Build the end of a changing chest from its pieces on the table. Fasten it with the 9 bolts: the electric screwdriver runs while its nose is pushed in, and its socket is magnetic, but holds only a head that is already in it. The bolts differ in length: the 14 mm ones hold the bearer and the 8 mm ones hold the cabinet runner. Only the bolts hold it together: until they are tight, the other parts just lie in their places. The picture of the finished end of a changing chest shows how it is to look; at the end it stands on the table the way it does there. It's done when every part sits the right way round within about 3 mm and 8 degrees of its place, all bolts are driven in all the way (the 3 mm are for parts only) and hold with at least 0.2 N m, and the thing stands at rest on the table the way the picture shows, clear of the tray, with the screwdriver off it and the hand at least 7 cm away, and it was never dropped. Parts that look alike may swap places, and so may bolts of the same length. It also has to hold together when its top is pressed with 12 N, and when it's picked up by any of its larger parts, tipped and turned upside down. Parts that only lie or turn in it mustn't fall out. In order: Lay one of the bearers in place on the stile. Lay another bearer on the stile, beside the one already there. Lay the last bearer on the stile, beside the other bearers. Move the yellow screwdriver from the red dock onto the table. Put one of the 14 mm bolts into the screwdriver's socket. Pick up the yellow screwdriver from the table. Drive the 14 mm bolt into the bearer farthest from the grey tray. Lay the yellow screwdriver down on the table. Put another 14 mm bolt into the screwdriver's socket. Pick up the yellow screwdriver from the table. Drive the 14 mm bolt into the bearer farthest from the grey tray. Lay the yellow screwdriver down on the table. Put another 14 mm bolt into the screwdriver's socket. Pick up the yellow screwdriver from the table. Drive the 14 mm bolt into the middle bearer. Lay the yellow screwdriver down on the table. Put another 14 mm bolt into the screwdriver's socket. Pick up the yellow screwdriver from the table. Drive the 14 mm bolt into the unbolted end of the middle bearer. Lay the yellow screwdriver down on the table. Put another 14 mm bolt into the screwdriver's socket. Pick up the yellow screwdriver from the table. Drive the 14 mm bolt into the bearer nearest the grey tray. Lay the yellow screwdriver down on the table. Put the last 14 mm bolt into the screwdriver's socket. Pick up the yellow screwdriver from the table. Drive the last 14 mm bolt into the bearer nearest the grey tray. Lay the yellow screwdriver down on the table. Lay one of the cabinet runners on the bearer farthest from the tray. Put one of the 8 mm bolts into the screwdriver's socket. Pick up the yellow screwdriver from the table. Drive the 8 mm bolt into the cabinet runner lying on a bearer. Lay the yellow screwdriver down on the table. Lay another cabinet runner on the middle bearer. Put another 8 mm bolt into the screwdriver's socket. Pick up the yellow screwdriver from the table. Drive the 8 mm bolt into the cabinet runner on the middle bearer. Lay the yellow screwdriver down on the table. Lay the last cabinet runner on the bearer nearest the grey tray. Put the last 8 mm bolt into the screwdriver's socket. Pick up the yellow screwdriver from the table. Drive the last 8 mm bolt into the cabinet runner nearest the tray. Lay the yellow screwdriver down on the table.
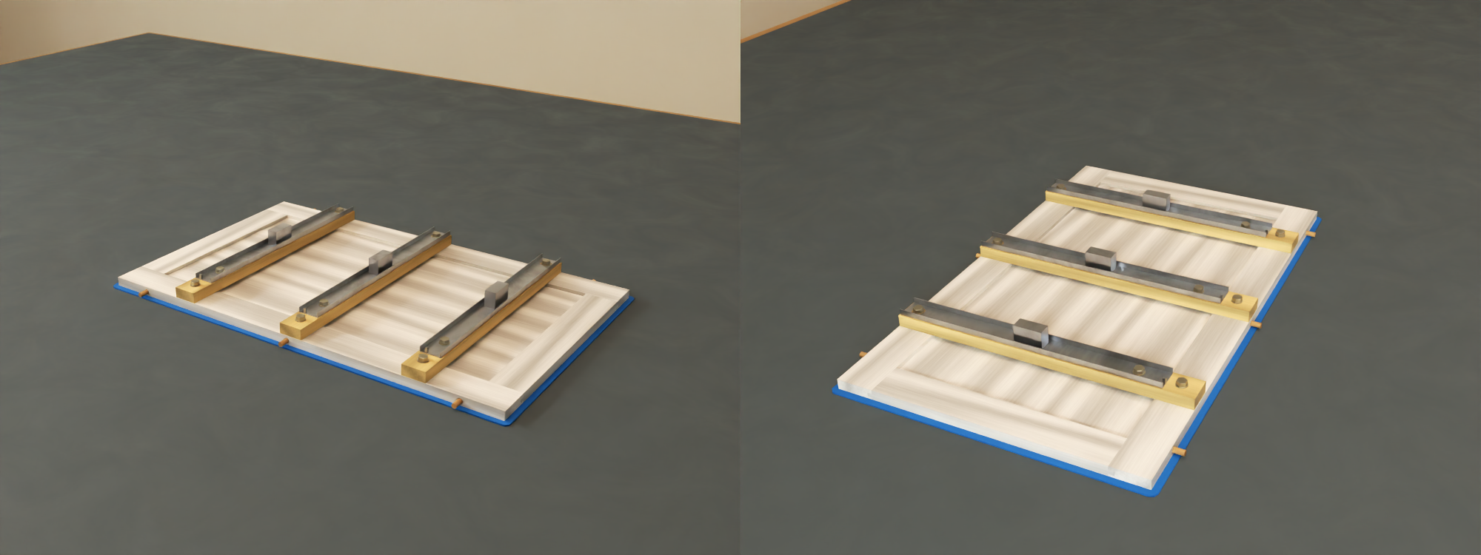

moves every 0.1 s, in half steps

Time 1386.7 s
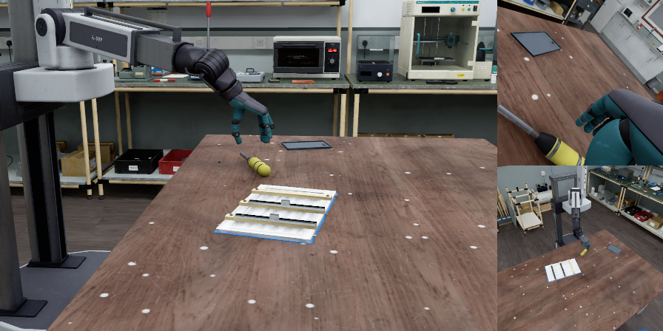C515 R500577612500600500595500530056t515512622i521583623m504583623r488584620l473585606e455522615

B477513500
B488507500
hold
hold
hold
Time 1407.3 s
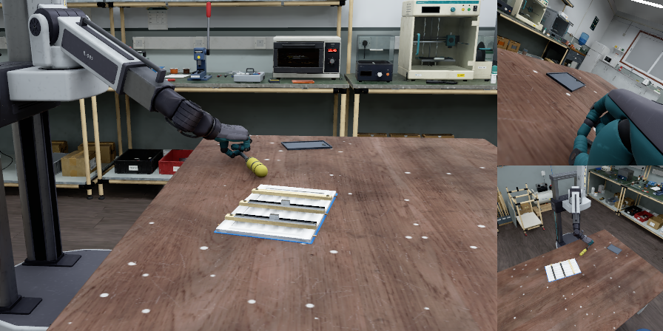C515 R492597643526591531587464532000t518543603i520554603m507532570r492529564l483531557e438553628

R501500498508500479500
R499500497508500479500
R498500499505500485500
hold
R500502500
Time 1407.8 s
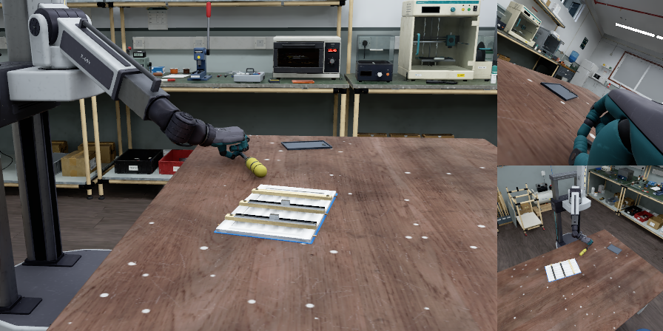C515 R493597643541584536580448530000t518543603i520554603m507532570r492529564l483531557e434558627

R503502499t501506495i500497498
hold
hold
hold
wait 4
R501500503t500504496i500498499
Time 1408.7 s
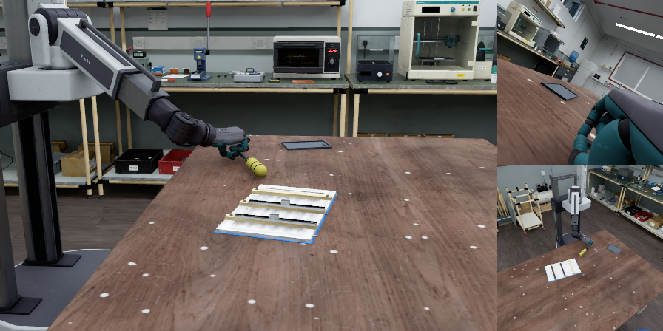C515 R493597643540584536580449530000t518543603i520554602m507532570r492529564l483531557e435558627

R499500506t500504497i500499500m500500501l500500501
R497502510t500502498i500500501m500500502r499501499
R496500512t500501499i500501500m500501505r499501502l500500504
R498500513m500501507r499501504l501500506
R499500511t500499501i500499499m500501507r500500505l501501506
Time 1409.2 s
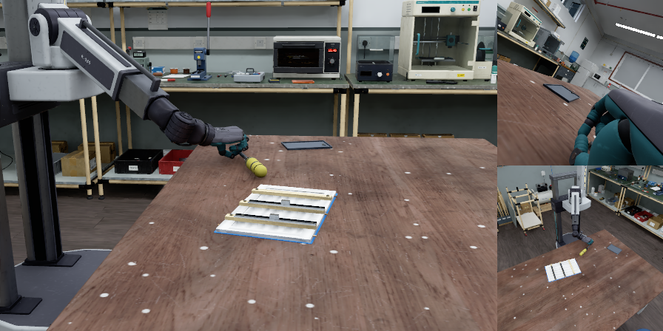C515 R492597645540584536580448530000t518544602i520555603m507533574r492530567l483531559e434558629

Rm500501505r500500504l501501505
R501500498m500501503l500501504
Rm500501502
hold
hold
Rm500500501
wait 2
R502498501i500501500r500501500
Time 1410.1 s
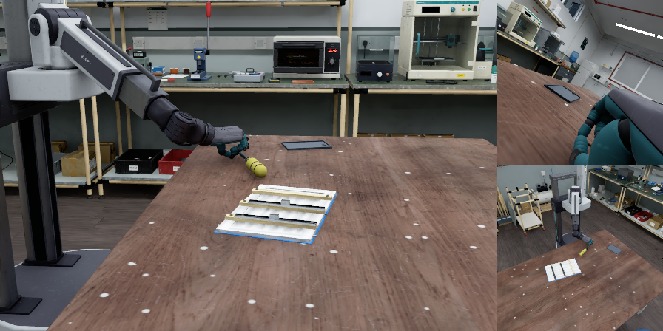C515 R492597646540584536580449530000t518543603i520554602m507534580r492530572l482531564e433558629

R502492501t500496501i500504501m499501503r500501502l500500503
R501482503t500492501i499507502r500501503l500500505
R501472503499500502500t500491501i499508502r499501503
R502470501495502504500t499497501i499502501m500501503r499501503l500501504
R505474496493502510500t499497500i499503500m500501503r500500502
